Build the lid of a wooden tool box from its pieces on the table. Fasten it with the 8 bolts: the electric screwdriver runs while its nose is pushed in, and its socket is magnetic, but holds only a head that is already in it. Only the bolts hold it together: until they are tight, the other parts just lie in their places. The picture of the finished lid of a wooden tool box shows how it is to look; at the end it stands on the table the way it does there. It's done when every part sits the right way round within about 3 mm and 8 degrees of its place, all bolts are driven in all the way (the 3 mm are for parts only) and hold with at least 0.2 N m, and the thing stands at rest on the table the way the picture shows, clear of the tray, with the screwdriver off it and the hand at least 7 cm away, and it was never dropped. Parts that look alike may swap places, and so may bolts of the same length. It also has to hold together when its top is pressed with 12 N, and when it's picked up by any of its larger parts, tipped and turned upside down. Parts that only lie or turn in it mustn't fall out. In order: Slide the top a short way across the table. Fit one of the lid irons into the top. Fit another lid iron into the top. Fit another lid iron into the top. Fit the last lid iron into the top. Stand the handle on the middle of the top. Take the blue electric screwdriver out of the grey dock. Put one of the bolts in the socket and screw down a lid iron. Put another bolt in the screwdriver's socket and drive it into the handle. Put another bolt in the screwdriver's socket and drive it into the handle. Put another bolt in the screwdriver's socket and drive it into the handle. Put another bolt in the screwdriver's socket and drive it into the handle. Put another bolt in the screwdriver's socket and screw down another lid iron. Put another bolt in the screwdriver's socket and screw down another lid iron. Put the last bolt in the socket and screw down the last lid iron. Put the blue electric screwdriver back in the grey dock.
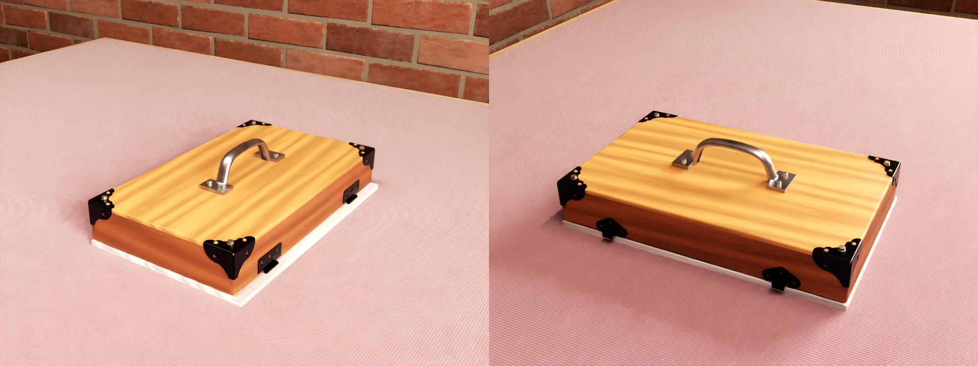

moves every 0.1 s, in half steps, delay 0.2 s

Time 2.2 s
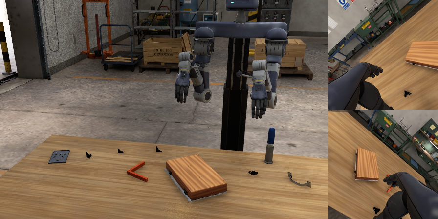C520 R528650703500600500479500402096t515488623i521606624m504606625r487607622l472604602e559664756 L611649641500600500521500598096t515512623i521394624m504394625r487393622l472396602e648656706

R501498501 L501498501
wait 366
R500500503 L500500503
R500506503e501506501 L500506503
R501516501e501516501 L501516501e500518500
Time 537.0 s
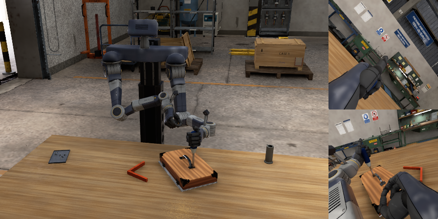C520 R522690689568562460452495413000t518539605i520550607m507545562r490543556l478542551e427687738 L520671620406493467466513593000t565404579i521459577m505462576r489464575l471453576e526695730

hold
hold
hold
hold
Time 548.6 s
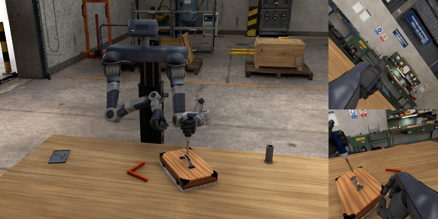C520 R494695687553572456439496421003t517534606i518560608m507544571r490541564l479539559e413694747 L509654626405492470469512594000t564404579i521460577m505462576r489464575l471453576e522696732

R399514493511516512500m500500502r500500502 L426478544503516500500
R398514494511516512500 L423478544500514500500
R399516496509516511500 L423478544500514500500
R401516494509518511500e477510538 L423476544501514499500
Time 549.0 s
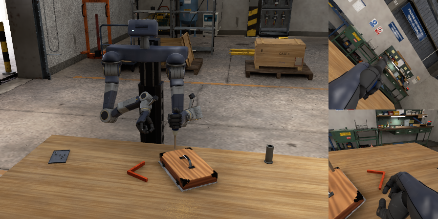C520 R471699685540580456431496428004t517533607i518561608m507544573r490540566l479539560e406698755 L493650635402491481480510597000t564404579i521460577m505462576r489464575l471453576e519698736

R401516494512518511500 L425476543501514499500
R400516491512516511500 L426476541501514499500
R400516491512516511500 L427478542503514500500
R401514494512518511500 L427476545501514501500
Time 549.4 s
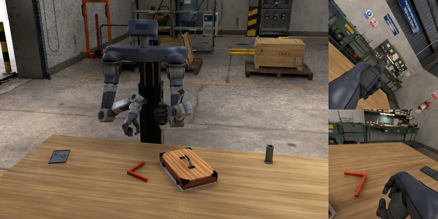C520 R449703683529586459422495437004t517533607i518561608m507544574r490540566l479539560e402700764 L476645644401491491490509599000t564404579i521460577m505462576r489464575l471453576e517699738

R401514494513518509500e487502512 L425476545500514500500
R399514493513516509500 L423476544501514499500
R400514491512516508500 L425478543501514499500
R400514491512516508500 L425478543501514499500
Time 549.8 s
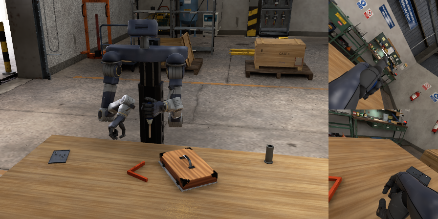C520 R427706681517592464415495447004t517533607i518561608m507544574r490540566l479539560e400701768 L460641654400490501500507600000t564404579i521460577m505462576r489464575l471453576e514700739

R400514491513518509500 L425478543501514499500
R400514491515518508500e474490487 L425476543501514499500
R400514491513516506500 L427478542503514500500
R399514493513516506500 L427478542503514500500r500499494
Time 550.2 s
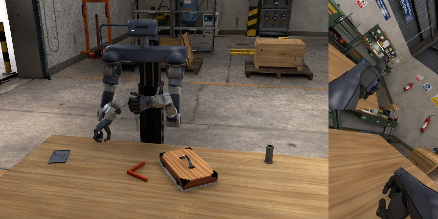C520 R404710679508596472410495457004t517533607i518561608m507544574r490540566l479539560e396700768 L443636663401490511511506599000t564404579i521460577m505462576r489464575l471453576e511699737

R399514493513516506500 L427478542501514499500
R399514493514516505500e465484477 L430478539501512499500
R402514493514516505500 L434480538501512499500
R408514493514516505500 L440482537500512500500
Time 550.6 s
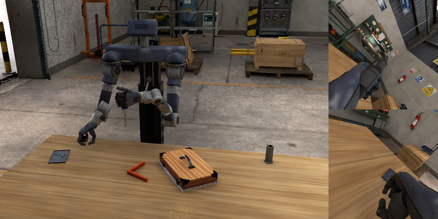C520 R382714677501598482405495468004t517533607i518561608m507544574r490540566l479539560e390697764 L427632672403490522521504598000t564404579i521460577m505462576r489464574l471453576e507696733

R416512492512514505500 L448484534500510500500r500499493
R425510494510512504500 L454486531501508499500
R435508495509512502500 L459484528501508499500
R446506497507510504500 L466486523501506499500m500498493
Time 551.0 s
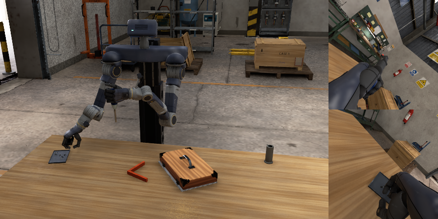C520 R361717675497600493403495478004t517533607i518561608m507544574r490540566l479539560e384693759 L414628679405489530529503595000t564404579i521460576m505462576r489464574l471453576e502694730

R459504498506506503500 L473490519500504500500
R469504499504506501500 L478492515499504499500
R482502500e485488490 L488492511
R494498500
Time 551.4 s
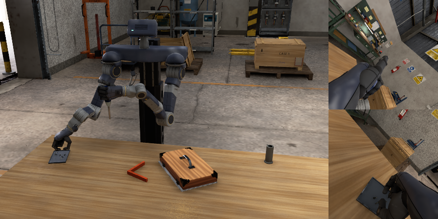C520 R350719674495600499401495484004t517533607i518561608m507544574r490540566l479539560e381690756 L406626684407489534534503594000t564404579i521460576m505462576r489464574l471454576e499693729

hold
L503498503
R501498501501500501500
hold
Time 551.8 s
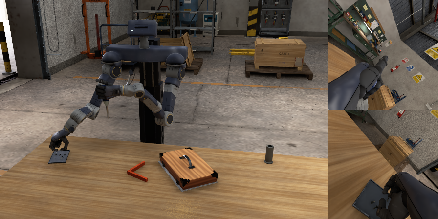C520 R348719674495600499401495485004t517533607i518561608m507544574r490540566l479539560e380690756 L405626685407489534534503594000t564404579i521460576m505462576r489464574l471454576e498692728

hold
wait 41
R503500503
R503512503
R501526501
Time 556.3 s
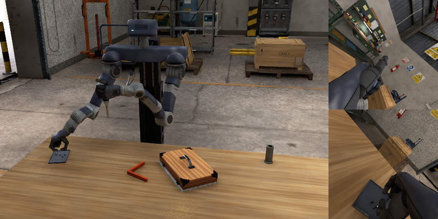C520 R348719674495600500401495485004t517533607i518561608m507544574r490540566l479539560e380689755 L405626685407489534534503594000t564404579i521460576m505462576r489464574l471454576e498692728

R501534501
R502536504
R503532505
R503526503
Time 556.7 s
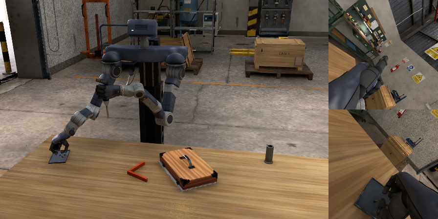C520 R348726674495600500401495485004t517533607i518561608m507544574r490540566l479539560e381691757 L405626684407489534534503594000t564404579i521460576m505462576r489464574l471454576e498692728

R503520503
R501514501
R501506501
hold
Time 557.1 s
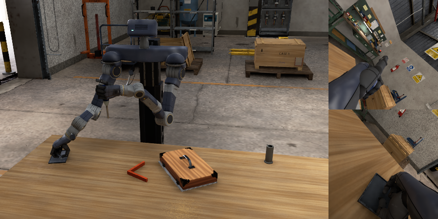C520 R348731675495600500401495485004t517533607i518561608m507544574r490540566l479539560e383692758 L405626685407489534534503594000t564404579i521460576m505462576r489464574l471454576e498692728

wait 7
R501500501t500503500i500496500
Rt500505500i500495500
Ri500495500
Ri501495500m499500501
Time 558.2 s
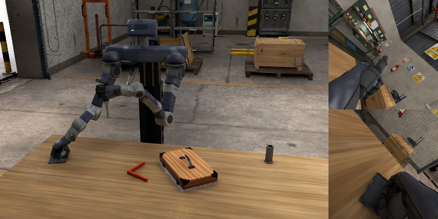C520 R348732675495600500401495485002t517534607i518559608m507544574r490540566l479539560e383692758 L405626685407489534534503594000t564404579i521460576m505462576r489464574l471454576e498692728

Ri501495500
R503498503499498501500t500501500
R503500503t500502500
R501500501500500500500t500504500
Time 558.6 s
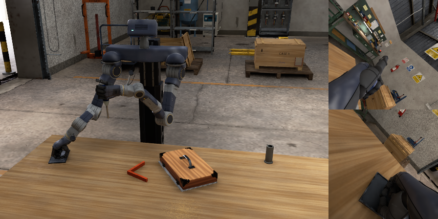C520 R348732675495600500401495485000t517538606i519553608m506544574r490540566l479539560e383692758 L405626684407489534534503594000t564404579i521460576m505462576r489464574l471454576e498692728

Rt500501499i500498499r500500499
Rt501503497i501495497m500500497r500500497l500500497
R501502501t501503497
Rt501505497m500500497r500500497l501500497
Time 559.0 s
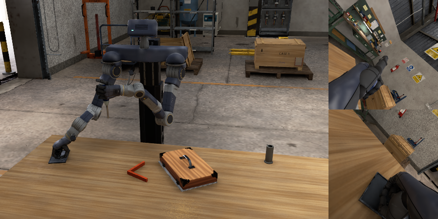C520 R348732675494600500401494485000t517539607i519552608m506544574r490540566l479539560e383692758 L405626685407489534534503594000t564404579i521460576m505462576r489464574l471454576e498692728

Rm501500497r500500497l501501497
Rm501500497
Rm500500497r500500497l500500498
Rm500500497r500500497l500500498
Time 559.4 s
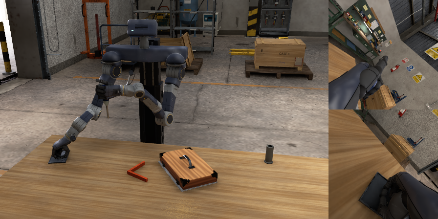C520 R348732675494600499401494485000t518538606i520552608m507544569r490540561l479540555e383692758 L405626685407489534534503594000t564404579i521460576m505462576r489464574l471454576e498692728

Rm500500497l500500498
Rm500500497r500501497l500501498e555520490
Rm500500497l500501498 Le507498493
R503498505
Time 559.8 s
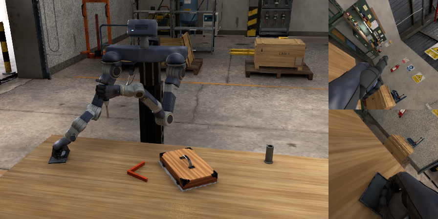C520 R348732674494600499401494485000t518538606i520552608m506544566r491540559l479540553e387694757 L405626685407489534534503594000t564404579i521460576m505462576r489464574l471454576e498692728

R502490504m500501498r499501499l500501499
R500484503
R501478501t501504498r499501499
R501472501r500501499
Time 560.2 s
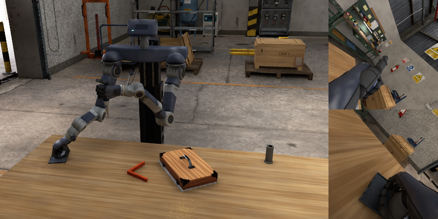C520 R348731675495600500401495485000t518539606i520551608m506545563r490542557l479541551e389694757 L405626684407489534534503594000t564404579i521460576m505462576r489464574l471454576e499692728

R503468500
R501474501
hold
R501496501
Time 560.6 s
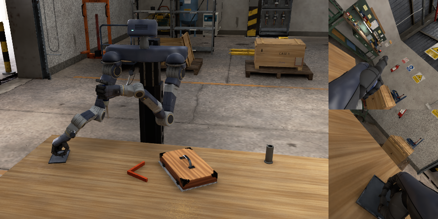C520 R348726675494600499401494485000t518539606i520551608m506545563r490542556l478542551e389694756 L405626685407489534534503594000t564404579i521460576m505462576r489464574l471454576e499692728

Ri500495497
hold
R501498501
hold
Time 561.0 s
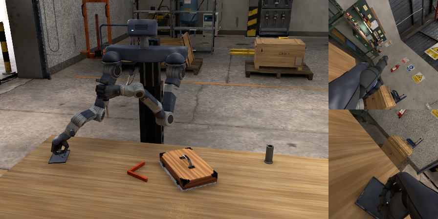C520 R348725675495600500401495485000t518539606i519551608m506545563r490543556l478542551e389694755 L405626685407489534534503594000t564404579i521460576m505462576r489464574l471454576e499692728

hold
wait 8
Rt500504499
hold
hold
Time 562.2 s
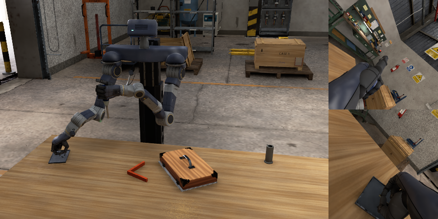C520 R348725674494600500401494485000t518539606i519551608m506545563r490543556l478542551e389694755 L405626685407489534534503594000t564404579i521460576m505462576r489464574l471454576e499692728

hold
hold
hold
hold
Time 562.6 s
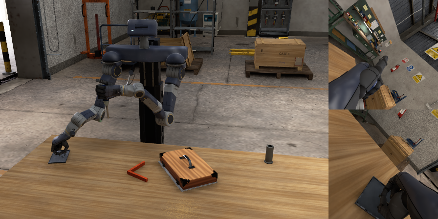C520 R348725674494600500401494485000t517539606i519551608m506545563r490543556l478542551e389694755 L405626685407489534534503594000t564404579i521460576m505462576r489464574l471454576e499692728

hold
hold
hold
hold
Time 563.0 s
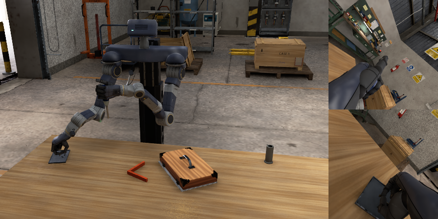C520 R348725674494600500401494485000t517539606i519551608m506545563r490543556l478542551e389694755 L405626685407489534534503594000t564404579i521460576m505462576r489464574l471454576e499692728

hold
hold
hold
hold
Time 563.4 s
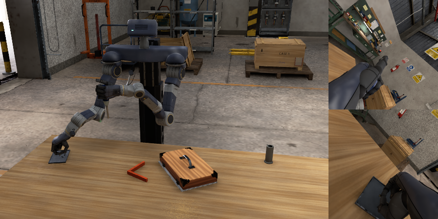C520 R348725674494600500401494485000t517539606i519551608m506545563r490543556l478542551e389694755 L405626685407489534534503594000t564404579i521460576m505462576r489464574l471454576e499692728

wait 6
Rt501504498
hold
hold
hold
hold
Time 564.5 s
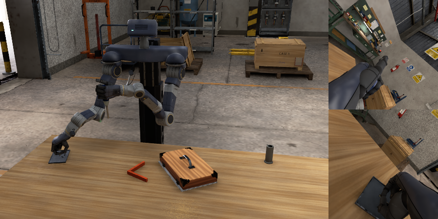C520 R348725674494600500401494485000t517540606i519551608m506545563r490543556l478542551e389694755 L405626685407489534534503594000t564404579i521460576m505462576r489464574l471454576e499692728

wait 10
R501494501
R503480503501498501500
R504470501503494503500i501496498 L503496500
R506478503507488507500
R507490504515480510500
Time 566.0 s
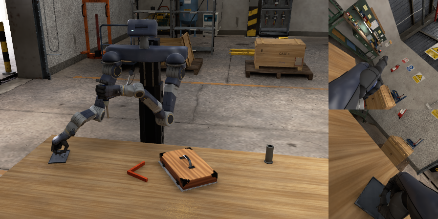C520 R348722675494600500402494483000t517540606i519551608m506545563r490543556l478542551e388693755 L405626684407489534534503594000t564404579i521460576m505462576r489464574l471454576e499692728

R509496505519476512500t500504497
R512494505521474513500 L503496503
R512494505521472516500
R512494505521472516500
